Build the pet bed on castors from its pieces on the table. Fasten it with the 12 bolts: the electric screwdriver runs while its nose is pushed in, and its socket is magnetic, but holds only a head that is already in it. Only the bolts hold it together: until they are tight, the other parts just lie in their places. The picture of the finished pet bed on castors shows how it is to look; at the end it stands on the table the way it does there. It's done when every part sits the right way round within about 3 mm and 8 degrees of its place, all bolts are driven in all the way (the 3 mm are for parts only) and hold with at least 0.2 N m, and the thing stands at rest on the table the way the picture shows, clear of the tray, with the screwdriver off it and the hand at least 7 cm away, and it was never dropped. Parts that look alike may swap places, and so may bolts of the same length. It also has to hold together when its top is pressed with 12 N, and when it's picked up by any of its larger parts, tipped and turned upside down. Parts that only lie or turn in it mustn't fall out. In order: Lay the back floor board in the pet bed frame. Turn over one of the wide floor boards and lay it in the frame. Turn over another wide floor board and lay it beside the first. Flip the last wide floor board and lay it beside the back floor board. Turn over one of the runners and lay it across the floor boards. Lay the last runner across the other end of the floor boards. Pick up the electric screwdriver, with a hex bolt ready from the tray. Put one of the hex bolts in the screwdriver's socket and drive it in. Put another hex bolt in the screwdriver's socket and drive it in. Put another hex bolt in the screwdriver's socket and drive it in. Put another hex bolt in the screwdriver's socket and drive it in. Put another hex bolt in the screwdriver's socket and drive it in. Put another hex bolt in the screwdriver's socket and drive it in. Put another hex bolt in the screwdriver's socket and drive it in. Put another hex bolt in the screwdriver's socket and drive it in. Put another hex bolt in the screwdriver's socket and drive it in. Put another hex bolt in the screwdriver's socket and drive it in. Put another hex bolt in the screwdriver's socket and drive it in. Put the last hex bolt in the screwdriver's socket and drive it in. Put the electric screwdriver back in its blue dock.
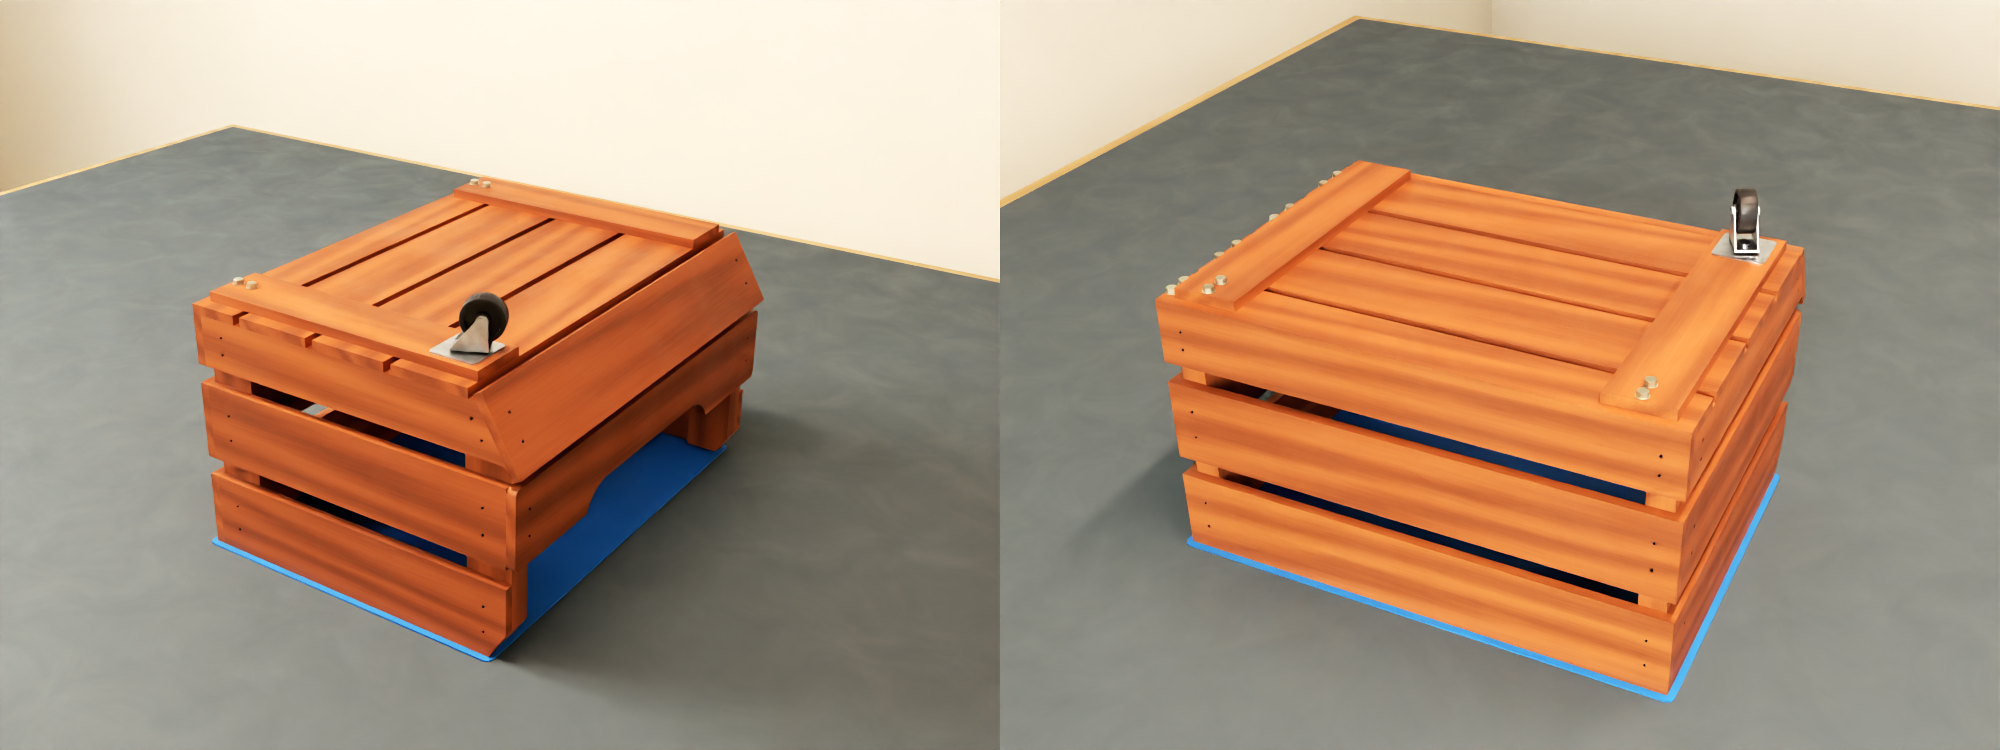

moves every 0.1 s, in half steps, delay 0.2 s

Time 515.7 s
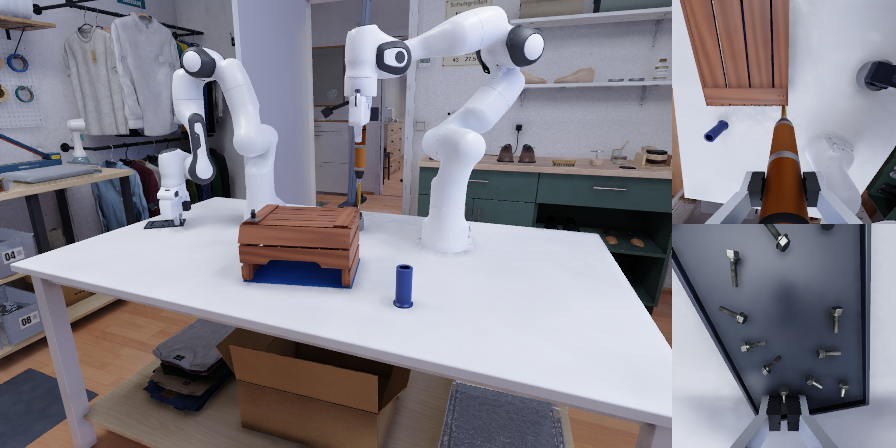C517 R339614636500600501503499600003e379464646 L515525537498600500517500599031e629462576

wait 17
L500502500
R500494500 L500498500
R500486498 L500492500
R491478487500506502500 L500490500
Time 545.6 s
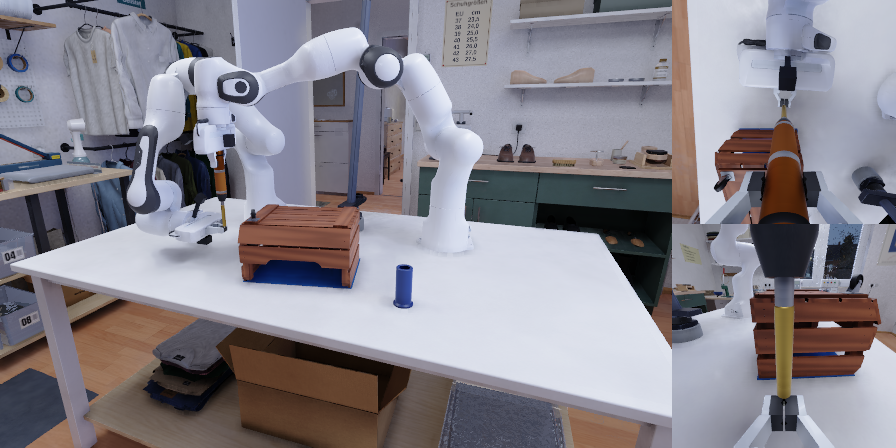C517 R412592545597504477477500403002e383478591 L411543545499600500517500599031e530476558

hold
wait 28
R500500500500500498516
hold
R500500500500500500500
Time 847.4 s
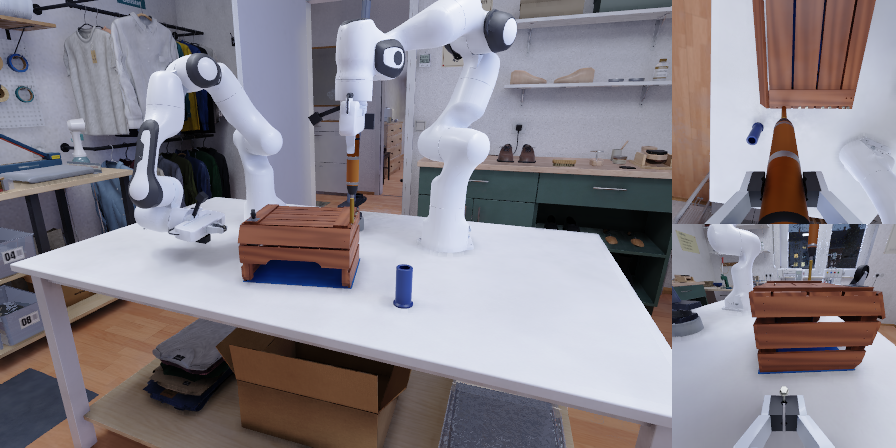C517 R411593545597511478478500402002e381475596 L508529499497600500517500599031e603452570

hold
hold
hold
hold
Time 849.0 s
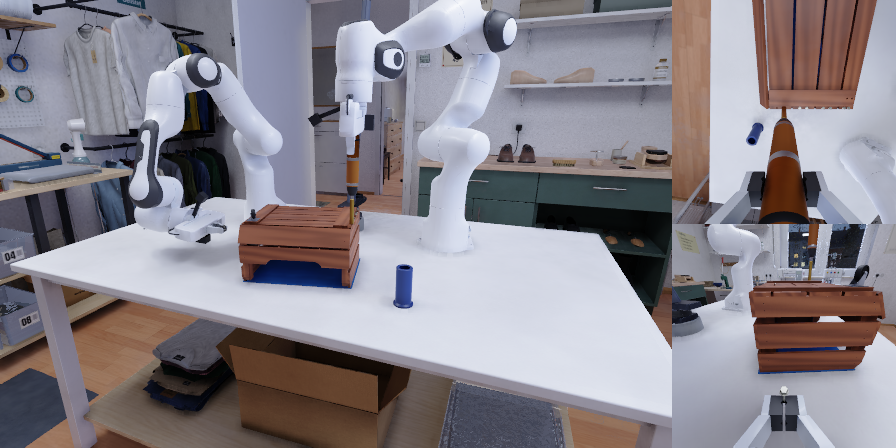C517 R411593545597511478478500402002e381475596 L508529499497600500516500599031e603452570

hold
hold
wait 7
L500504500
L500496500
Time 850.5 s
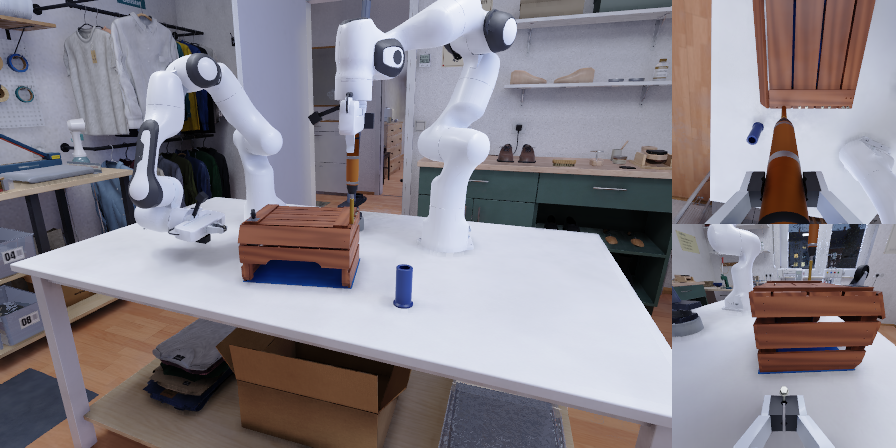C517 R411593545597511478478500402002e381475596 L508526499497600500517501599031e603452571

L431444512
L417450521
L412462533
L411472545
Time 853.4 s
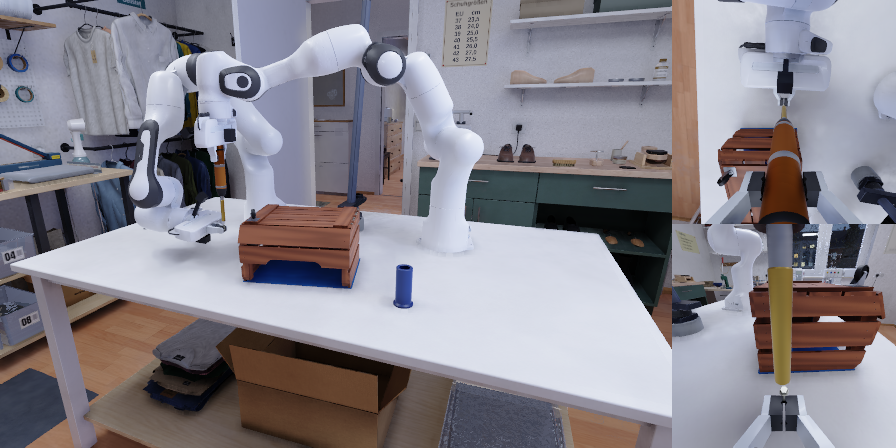C517 R411593545597511478478500402002e381475597 L411539545497600500517501599031e532474558

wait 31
L500500500
L500504500
L500508500
L500508500
L500508500
L500506500
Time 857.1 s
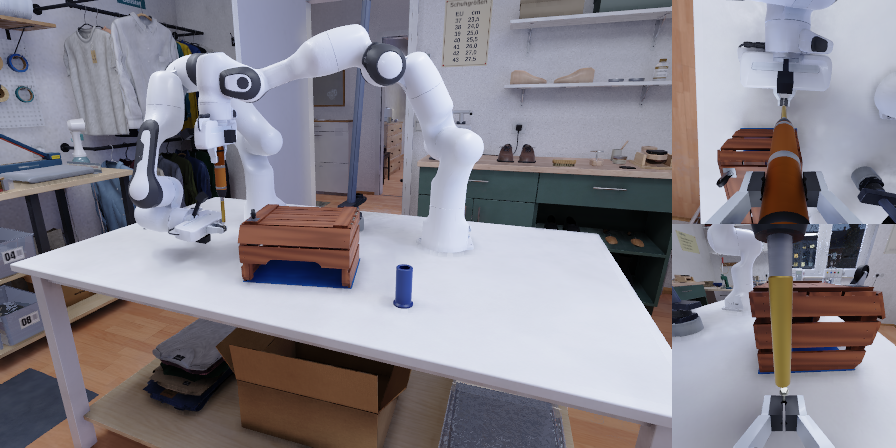C517 R411593545597511478478500402002e381475596 L411541546497600500517501599031e532475558

L502508498
L502510498
R502498500500502498500 L502512498
R502496500498502494500 L502516500
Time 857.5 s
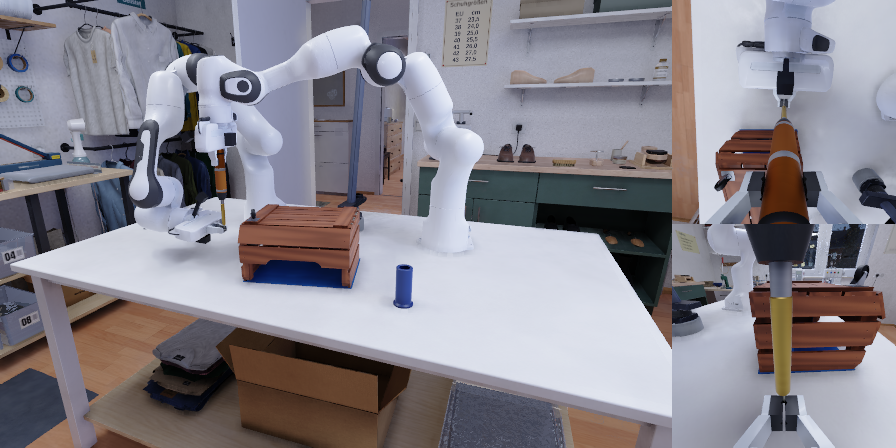C517 R411593545597511478478500402002e381476596 L412542545497600500517501599031e532474557

R502496500497500490500 L502516500
R500496500497498488505
R500496500497500490500 L502510498
hold
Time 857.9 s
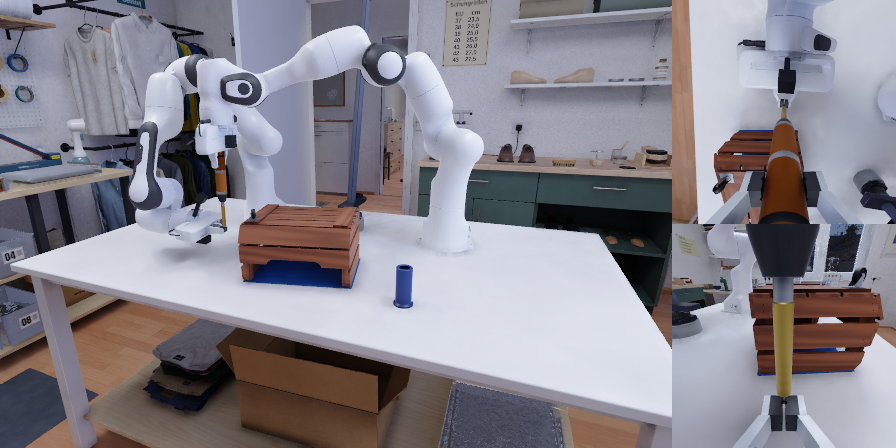C517 R412593545597507478478500403003e379478596 L412544545497600500517500599031e532474557

L502504500
L500502500
R500498500500500500505 L500500502
R500498500 L498500500
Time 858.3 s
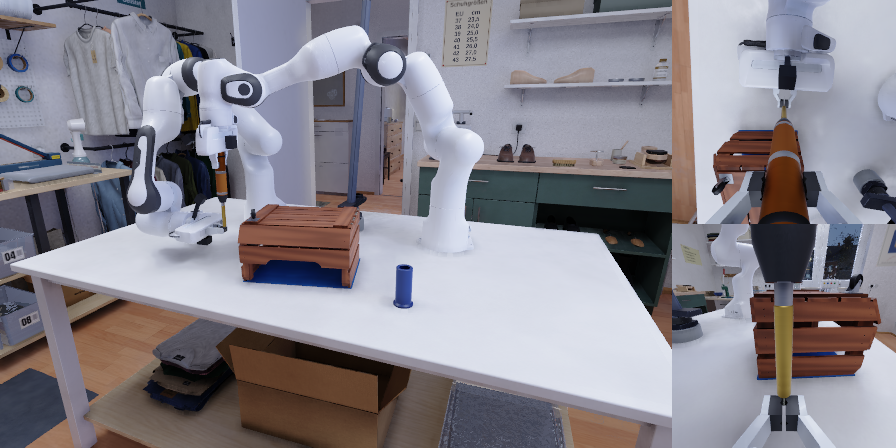C517 R412593545597504477477500403003e378479596 L412544545497600500517500599031e532474557

hold
R500498500500498500505
hold
hold
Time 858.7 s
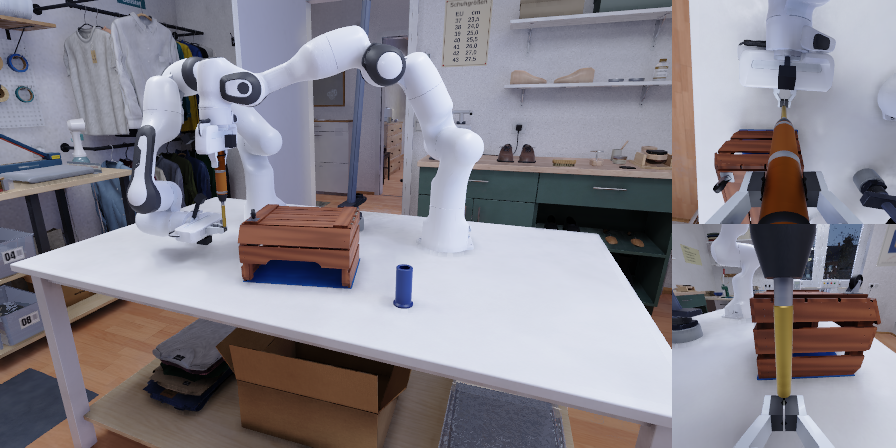C517 R412592545597504477477500403002e378478596 L412543545497600500517500599031e531475557

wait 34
R500500500500500500516
hold
hold
hold
L498496502
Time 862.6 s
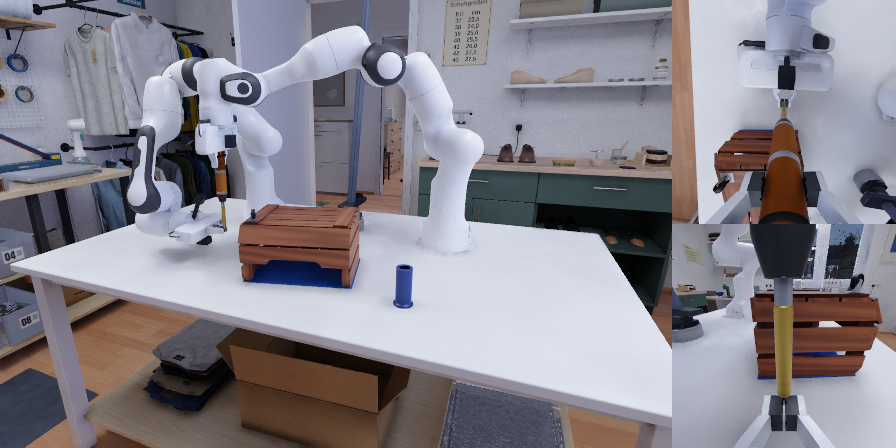C517 R412593545597504478478500402012e378479595 L412544545497600500517500599031e531475557

L498484502
L500476500
R490498503 L502464498
R478496505 L506454498
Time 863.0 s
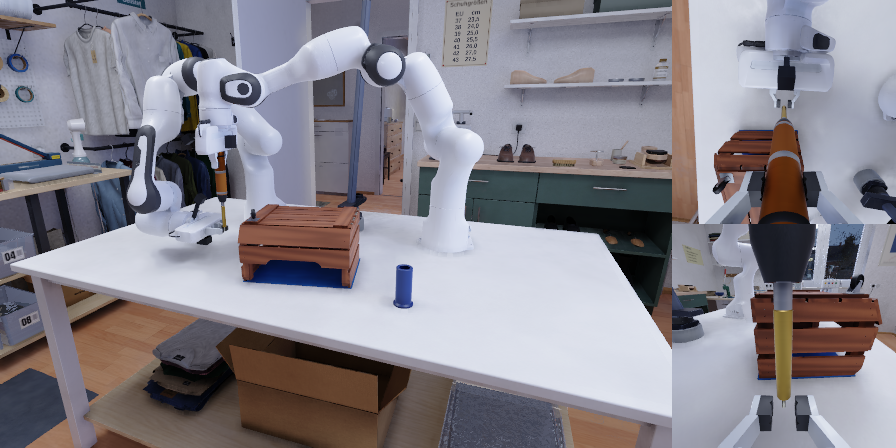C517 R412592545597504478478500402018e378479595 L412543545497600500517501599031e532474557

R458494509 L519440491
R443494513500498500496 L537428480
R421492525500492504500 L554428469
R410490533502486506500 L568436464
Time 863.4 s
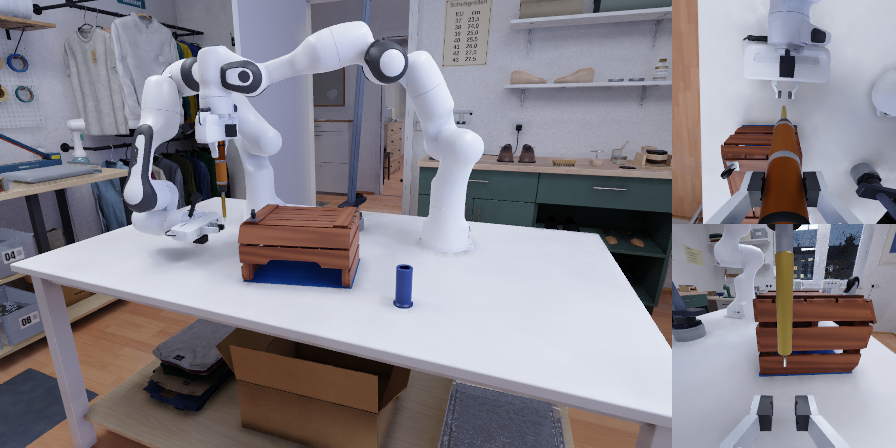C517 R405591546597504478478500402018e376479597 L415532544497600500517501599031e537470557

R402492544503476510496 L576450459
R405498552501464514500 L578456457
R413500557499452518500 L582462457
R424500563499444522500 L583466455
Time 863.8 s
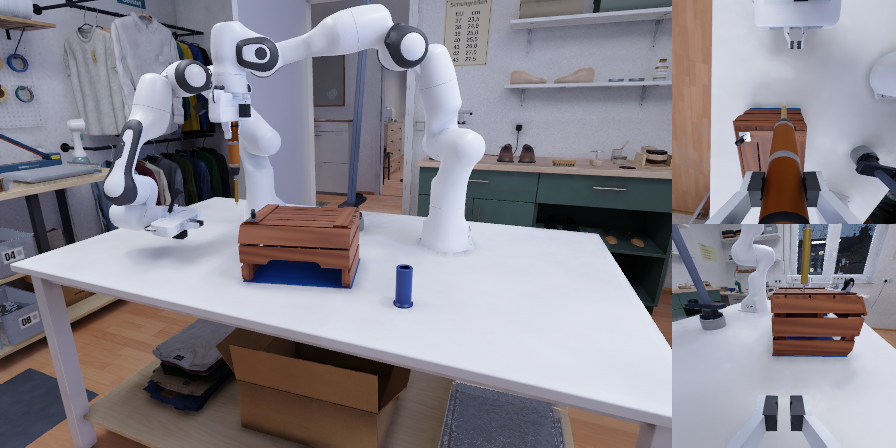C517 R386590554599510491491500400010e372480600 L429520536496600500517501599031e551460558

R435500560495440524500 L585470455
R443502556493438524500 L587474455
R451504551489436525503 L587476455
R453506549487436523503 L587478453
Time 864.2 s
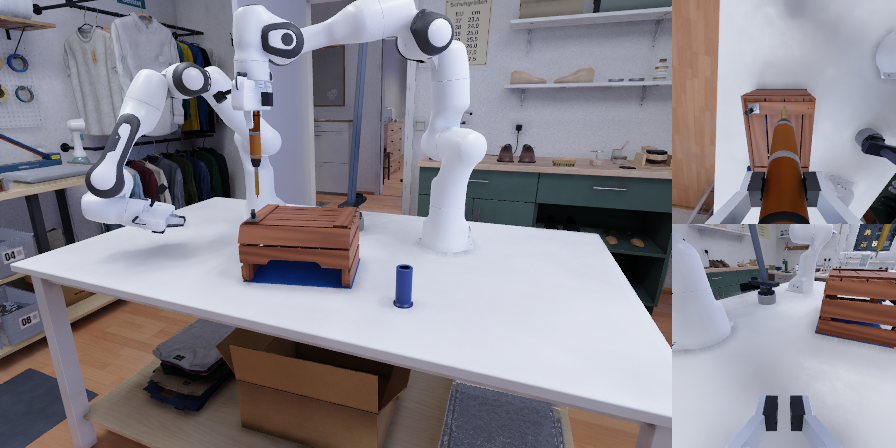C517 R370590567592526529530500405010e374480598 L447514527497600500517501599031e566454560

R453506543485436521503 L587482451
R452508537483436521497e528472506 L587486453
R450508533481436519500 L587490453
R448508533479438517500 L587492453
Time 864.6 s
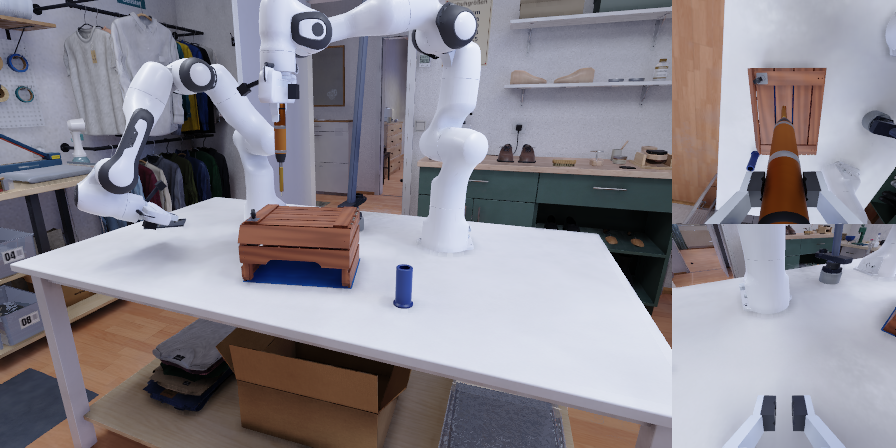C517 R360591577565544562569499427013e379475598 L466510517496600500517501599031e580451563

R448508531477438513500 L589496453
R448510529475438512500 L589502453e555500511
R448512527475436510500 L587510453
R448510529474438508500 L585516455
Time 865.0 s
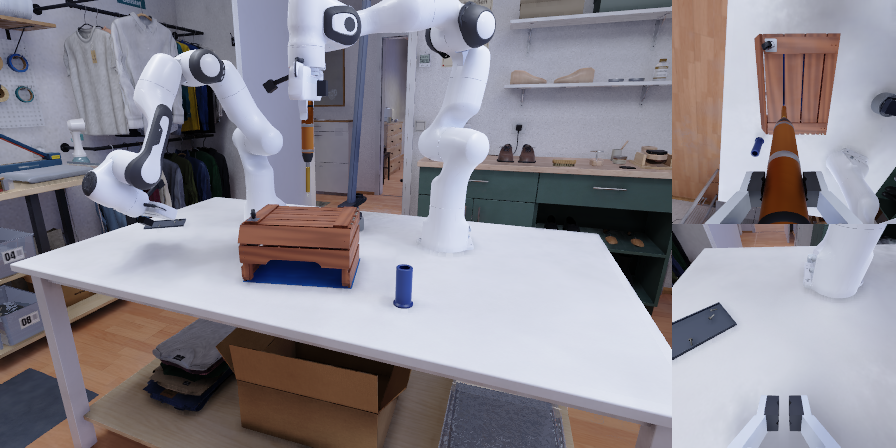C517 R348593584529560575593499464008e386468602 L485509507497600500517501599031e592450567

R450510531472438504500 L580526459
R452510533472438500500 L570538464
R456510535474438496500 L545542477
R460512536474438494500 L521534489
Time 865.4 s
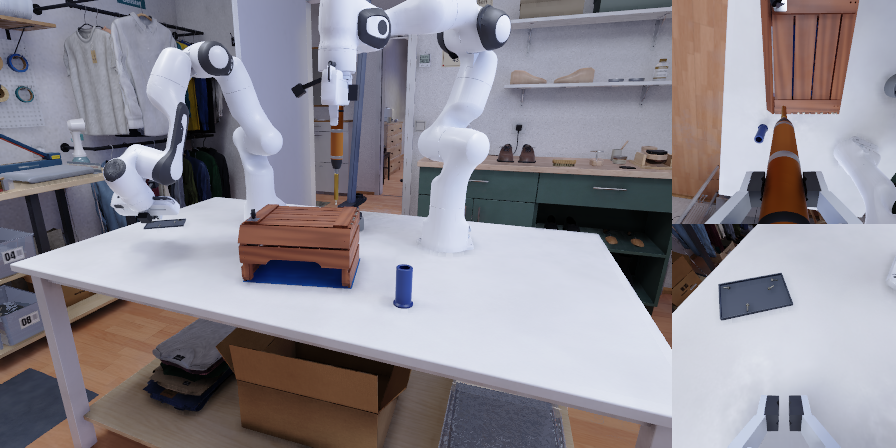C517 R337595590494574567600500509008e391462610 L502514497497600500517500599031e601451569

R466512542473438490500 L506518498
R473514546475440487500
R479514553477440485500 L500498500
R488514559479440483500
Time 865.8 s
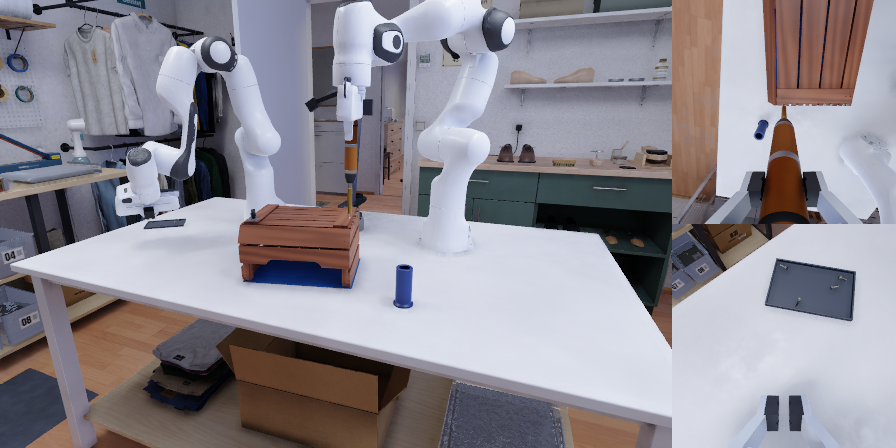C517 R329597599473585545585499552008e393458620 L507521495497600500517501599031e601451570

R498514564481440479500
R506514570483440477500
R510514566487448481500
R511512553491460485500
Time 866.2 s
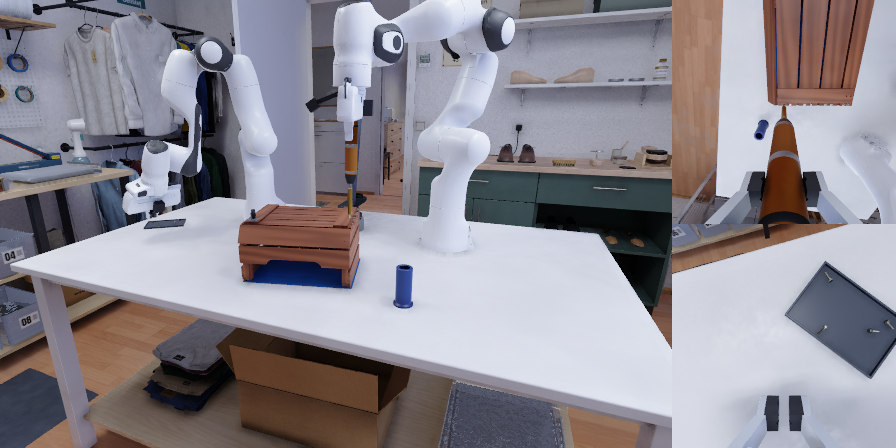C517 R327600611471593520555499584008e389458629 L507521495497600500517501599031e601451570

R513512545493468486500e484506533
R513510545495470486500
R513508545497470486500
R513508543497472488500e505498546 L500498500
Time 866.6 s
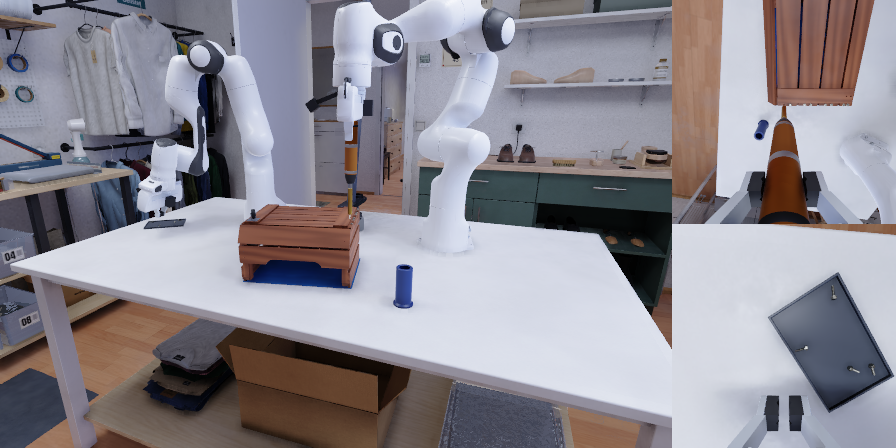C517 R329602623478597506527500596008e385460636 L507521495497600500517501599031e601451570

R513506543497474488500
R515506545499474488500
R521508553499468488500
R524512563501462486500
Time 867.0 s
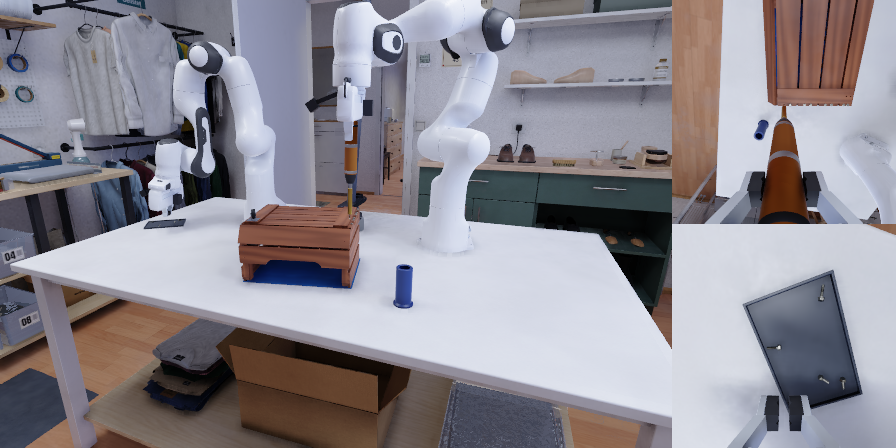C517 R331604632487599501506500600008e386460645 L507521495497600500517500599031e601451570

R526518563501462484500
R519518551501470488500
R514514533502482492500
R507506516502492496500
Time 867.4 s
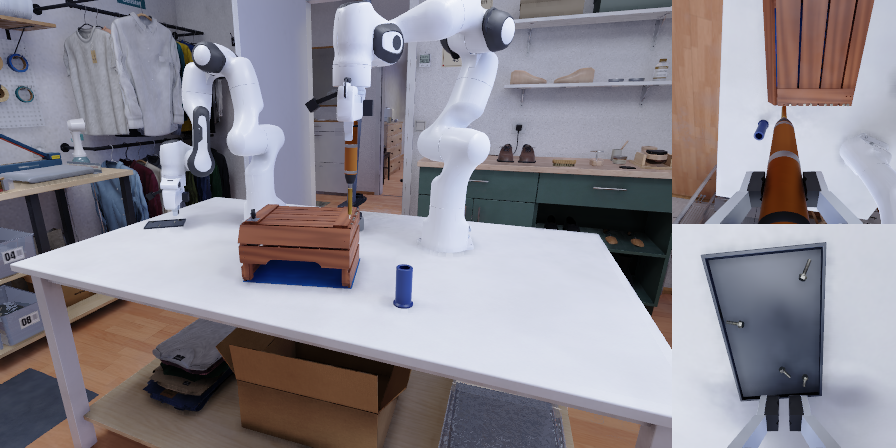C517 R336608644497600499479500598008e388461655 L507521495497600500517501599031e601451570

R502502506
hold
hold
hold
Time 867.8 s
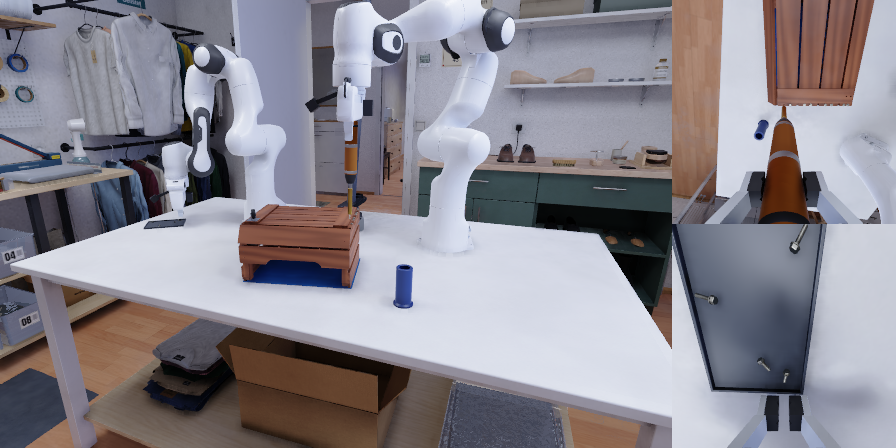C517 R338609648500600500473500596008e388461657 L507521495497600500517501599031e601451570

hold
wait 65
R500504500500502500500 L500500500
R500514500500506500500e485510509 L502506500
R502522500500506500500 L504510500
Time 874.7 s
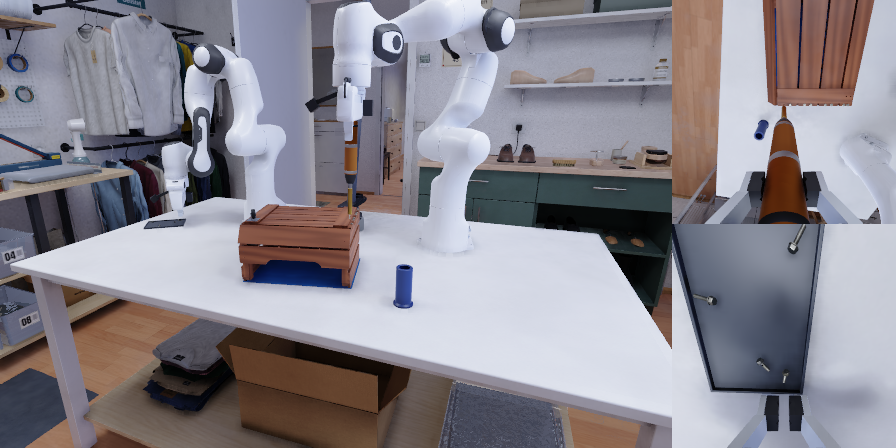C517 R338609648500600500474500597008e387461657 L507521495497600500517501599031e601451570

R500522502500504500500 L504512500
R500516500 L504510500
R500510500 L502510500
L502508500
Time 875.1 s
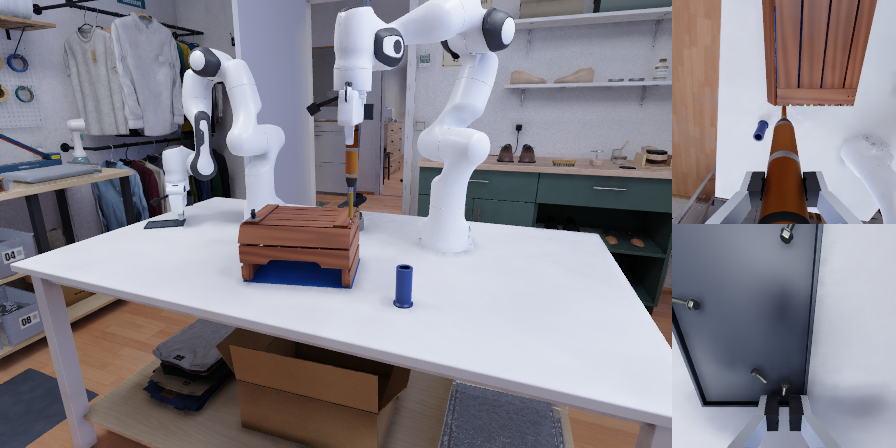C517 R338613648500600500477500597008e383464658 L508523495497600500517501599031e601451570

R500502500 L500506500
R500502500 L500504500
R500504500 L500504500
L500502500
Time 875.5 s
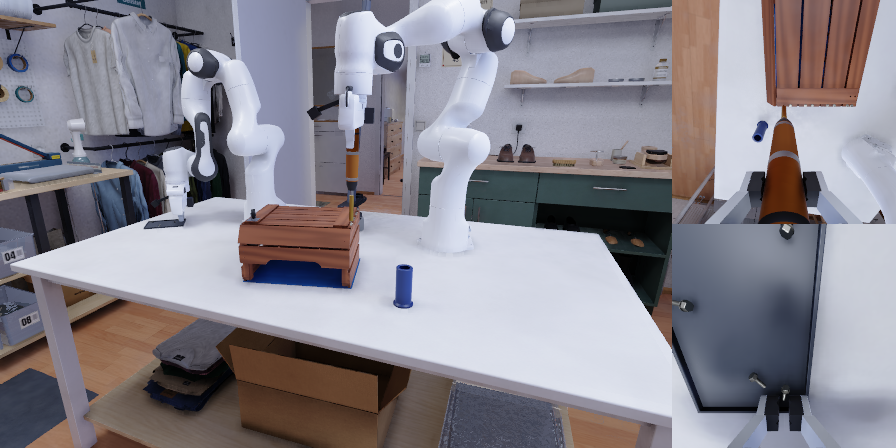C517 R338614648500600500477500597008e382465658 L508525495497600500517501599031e601451570

L500502500
L500502500
R500500500500500500497
hold
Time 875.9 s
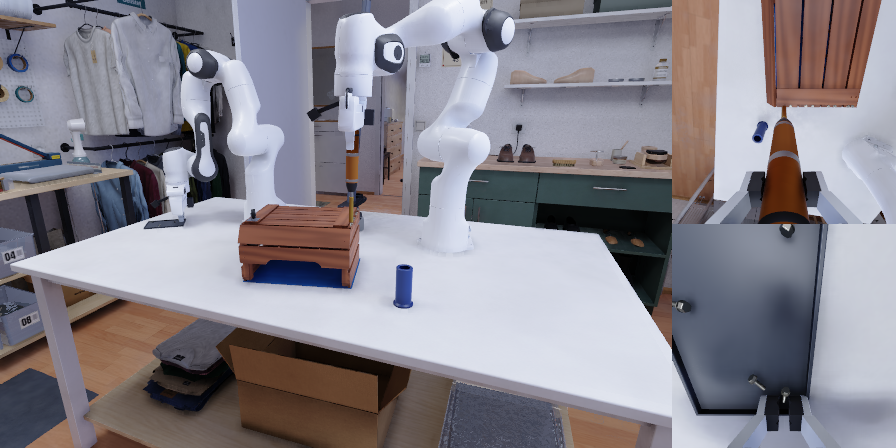C517 R338614648500600500477500597008e381465658 L508526495497600500517501599031e601451569

hold
hold
R500500500500500500497
hold
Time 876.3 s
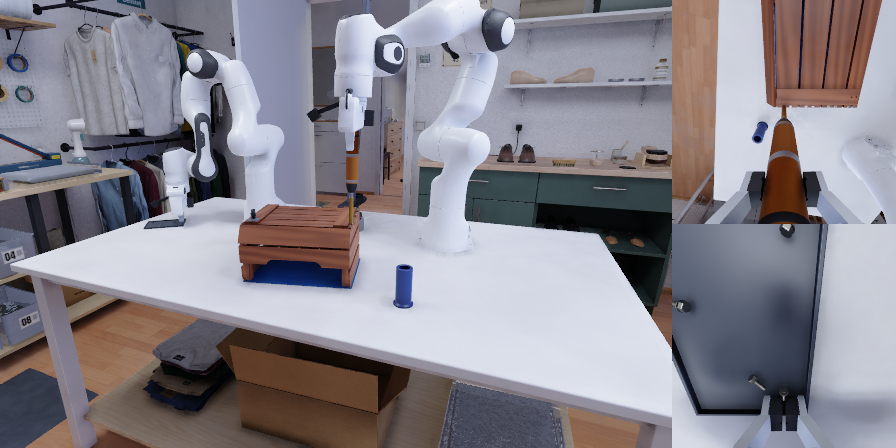C517 R338614648500600500477500597003e381465658 L508526495497600500517501599031e601451569

hold
R500500500500500500505
hold
hold
hold
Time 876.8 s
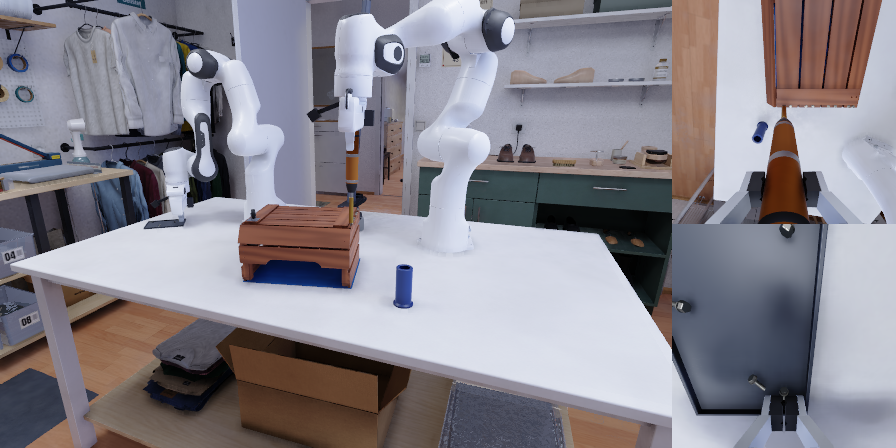C517 R338614648500600500477500597002e381465658 L508526495497600500517501599031e601451569

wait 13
R500496500 L500500500
R500488500 L500504500
R498480492500506502500 L502508500
R491476479500518506500 L502508500
R486476463499528510500 L502508500
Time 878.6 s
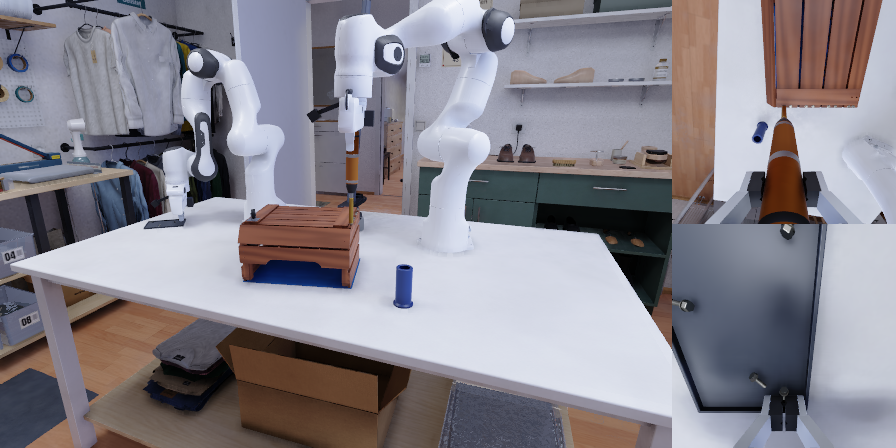C517 R338613648500600500478500597002e384463657 L508527495497600500517501599031e601451569

R483480453499534514500 L500512500
R483484449499536516500 L500512500
R483486451501534514500
R485492459503528512500
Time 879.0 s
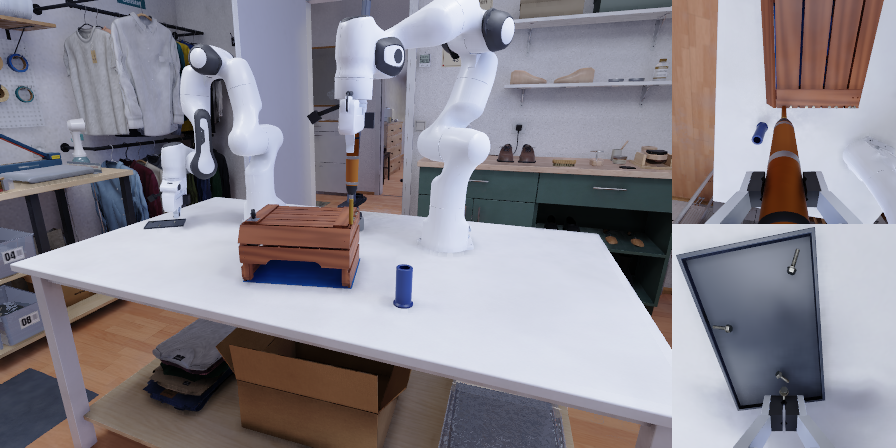C517 R335608639491600500500500600002e384461648 L508528495497600500517501599031e601451569

R490494463503526510500
R492494466503524510500
R492496462503528510500
R491496452505538514500e509496477
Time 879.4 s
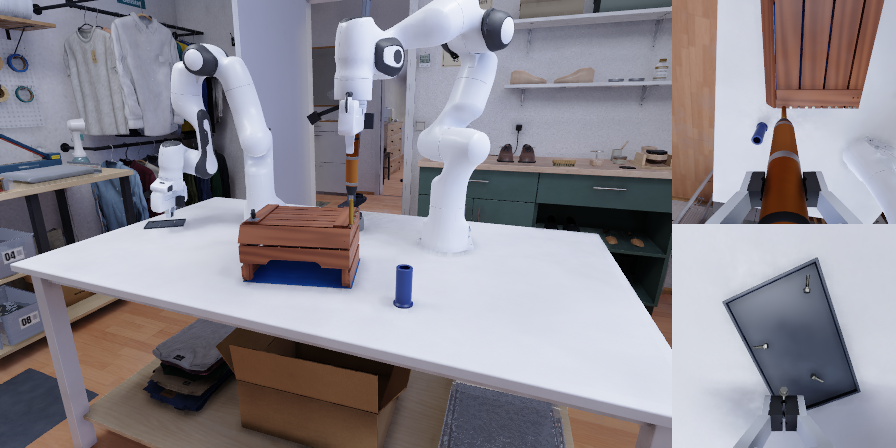C517 R332605631482598504522500598002e383461635 L508528495497600500517500599031e600451569

R490492440507546518500 L502510502
R490486434511552519500
R496488432513556519500
R502486434517558519500
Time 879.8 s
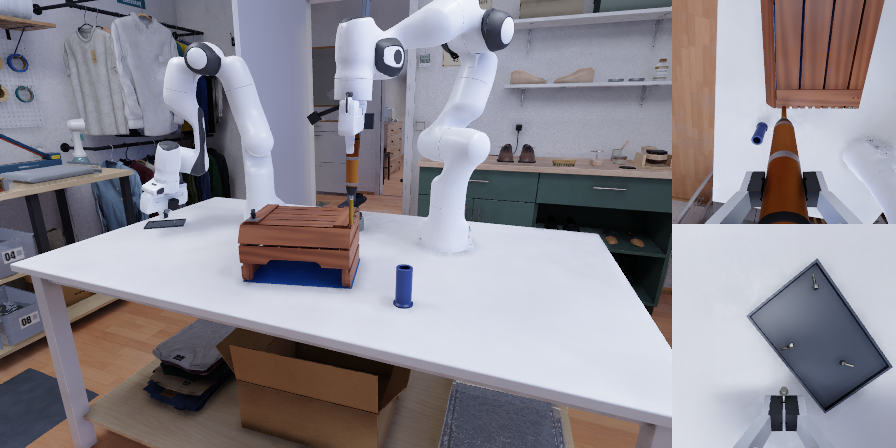C517 R330604620474595515550500587002e386460629 L508528495496600500517501599031e601451569

R508484437519558517500
R517486443519556515500
R525488446521556513500 L500510500
R533488448523558509500
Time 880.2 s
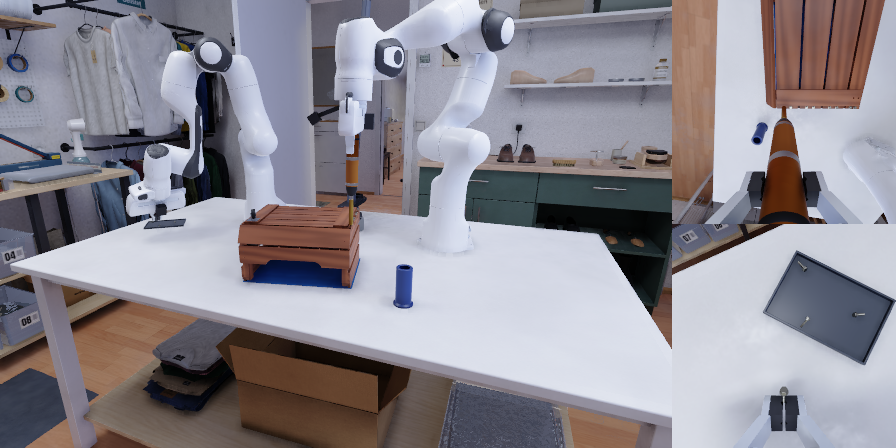C517 R330601606474589538582500557002e391459621 L508528495497600500517501599031e601451569

R541488449524558507500
R549490453524558505500
R555490457524558503500
R562490460524558499500
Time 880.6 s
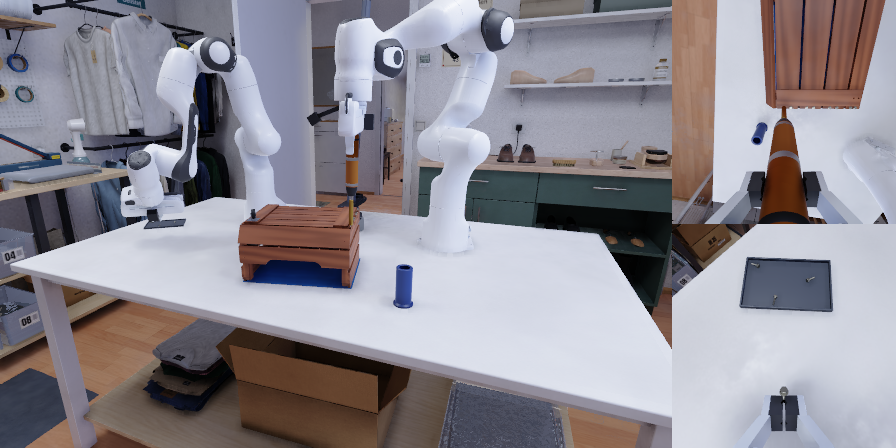C517 R337599596489580560598501518002e392461612 L508529495497600500517501599031e600451569

R568492464526558494500
R574492463523558491500
R578492463523558489500
R580492461521560487500
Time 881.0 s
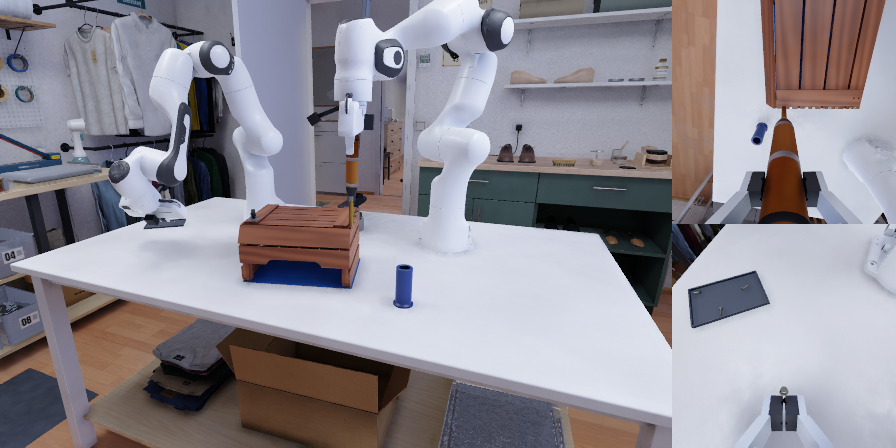C517 R351597588518568571597501475002e389466604 L508529495497600500517501599031e600451569

R584496461521560485500
R584496459519560483500 L502508502
R584496457517560481500e474520494
R581494453515562479500 L500508500
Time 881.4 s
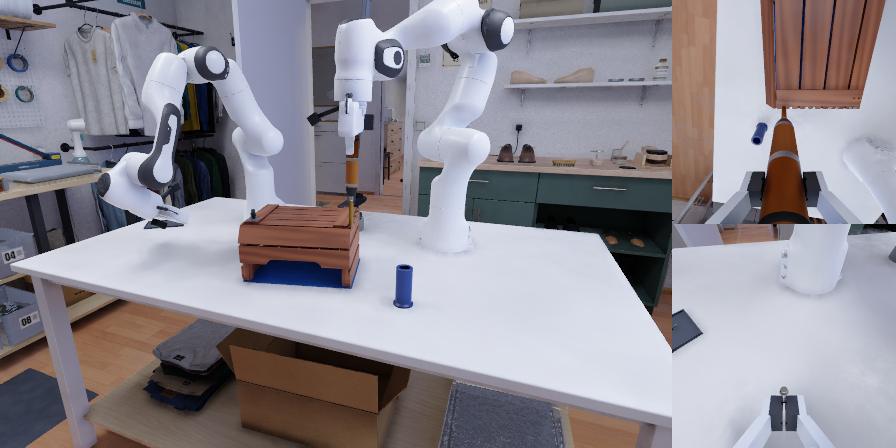C517 R368595579552554566578501437002e385470599 L508529495497600500517501599031e600451569

R579494449513562477500 L500508500
R577494445509562477500
R575494441507562476500
R572496434505562476500 L502508500
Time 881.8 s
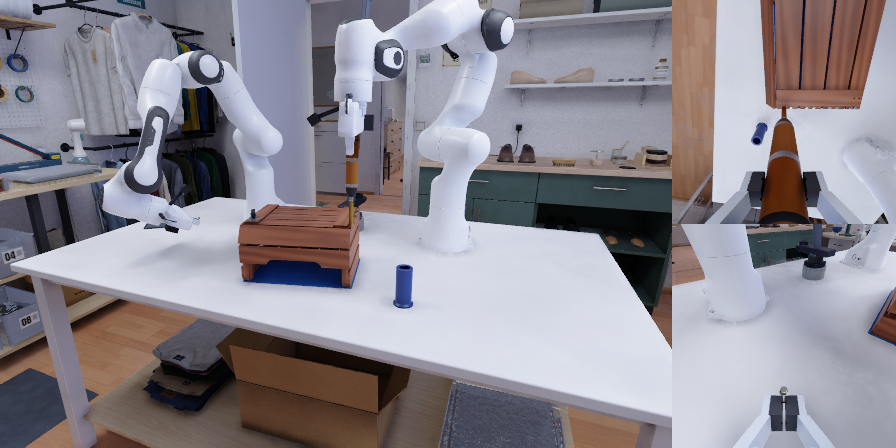C517 R386594569583538541544501410002e381473599 L508529495497600500517501599031e600451569

R568500430503560476500
R566500428499558478500
R562498428499556478500 L500508502
R549498445499542484500
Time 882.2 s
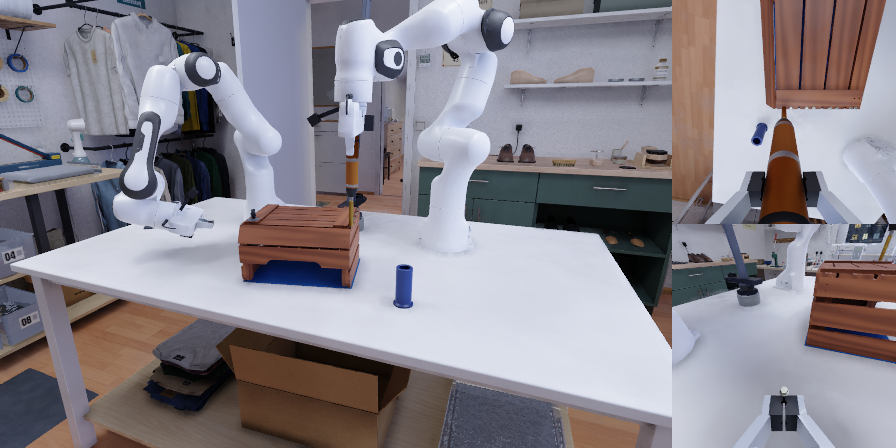C517 R402593555598521504503501400002e379475599 L508529495497600500516501599031e600451569

R532502468498524492500
R515502485498512498500
hold
hold
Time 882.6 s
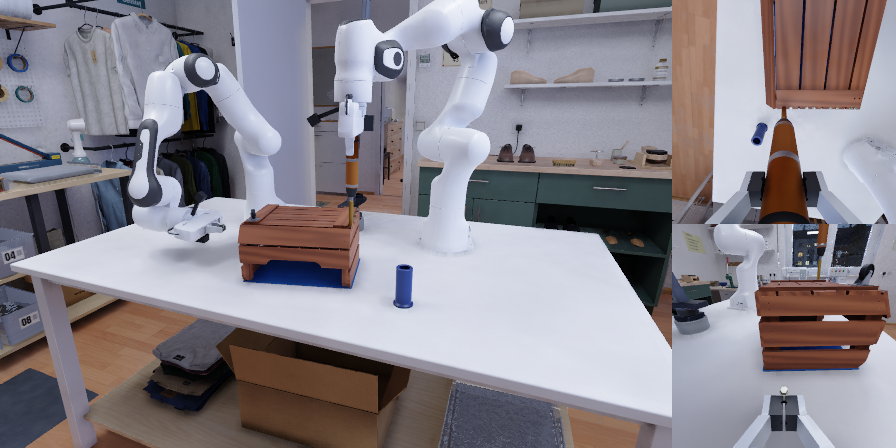C517 R411592545597511479479500402002e379476598 L508529495497600500517501599031e600451569

hold
hold
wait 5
L500506500
L500496500
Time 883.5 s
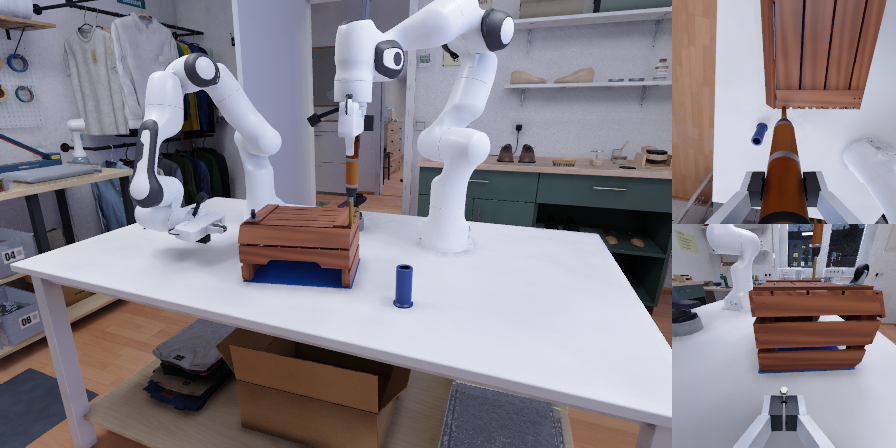C517 R411593545597512478478500403002e379476598 L508529495497600500517501599031e600451569

L500484500
L496472502
L482454503
L456444509
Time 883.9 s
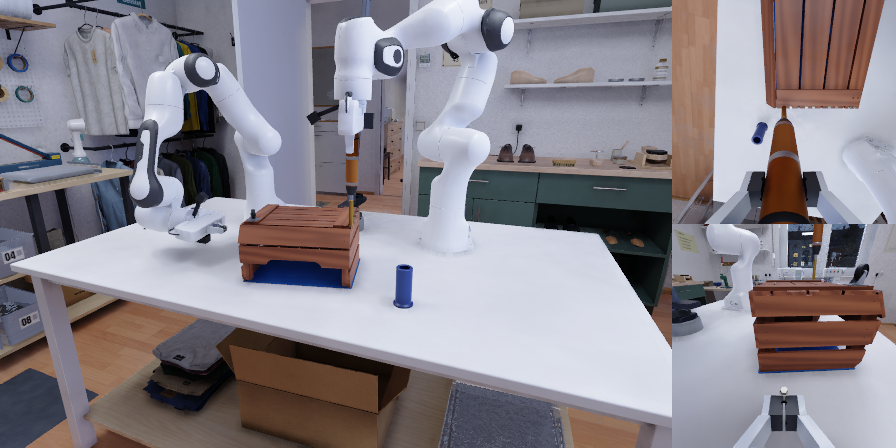C517 R411593545597512478478500403002e379476598 L507526495497600500517500599031e601451569

L431444516
L415450525
L410460533
L413472545
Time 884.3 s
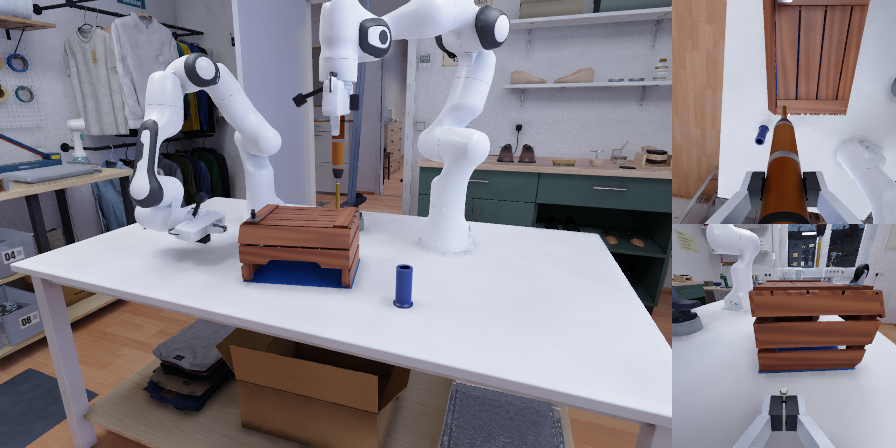C517 R411593545597512478478500403002e379476598 L495515498497600500516500599031e594451567

L415480555
L420486563
L422490569
L424496573
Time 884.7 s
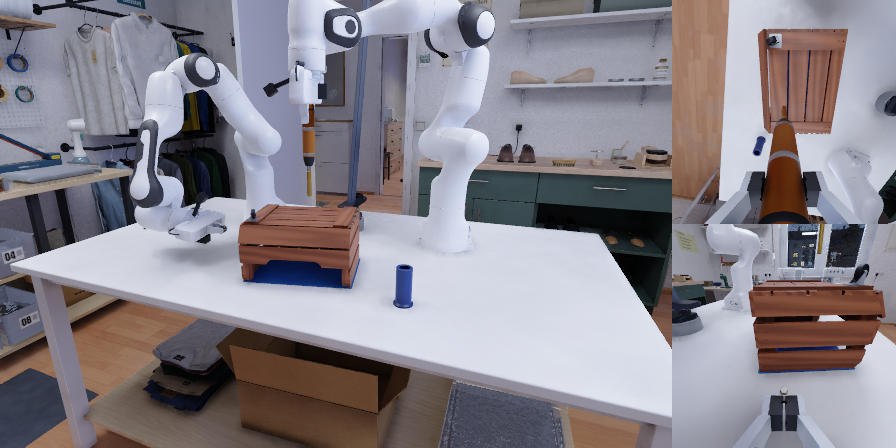C517 R411593545597512478478500403002e379476598 L476510509497600500516501599031e584451564

L424502573
L422506569
L420510563
L415512559
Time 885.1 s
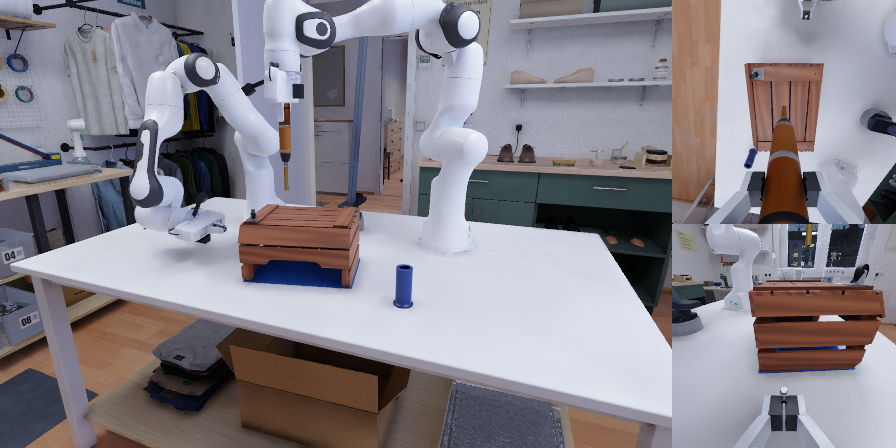C517 R411593545597512478478500403002e379476598 L460511525497600500516501599031e575452563

L413518553
L411522545
L408528540
L408532534
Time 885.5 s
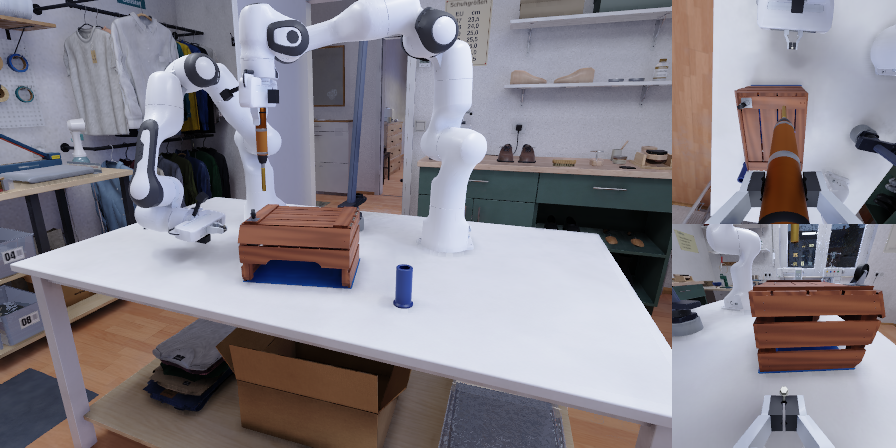C517 R411593545597512478478500403002e379476598 L441515536497600500517501599031e560456560

L410538531e418546495
L413546525
L419558521
L435570516
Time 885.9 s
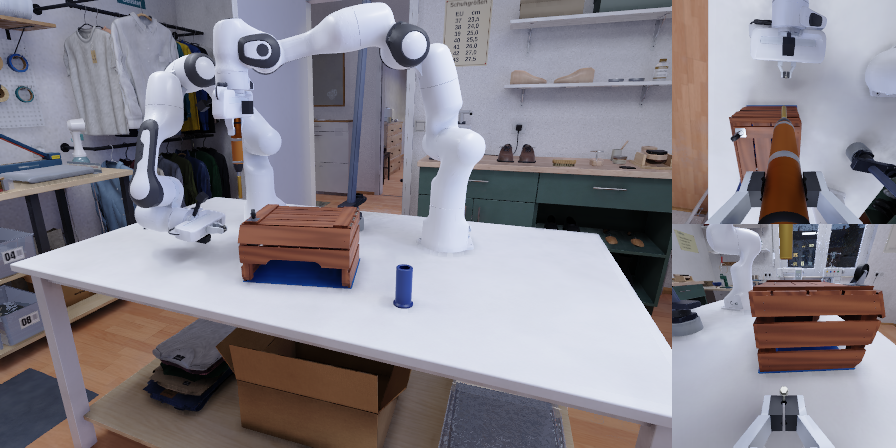C517 R411593545597512478478500403002e379476598 L422523543498600500517500599031e542466558

L453572511
L474556504
L490534501
L500512500
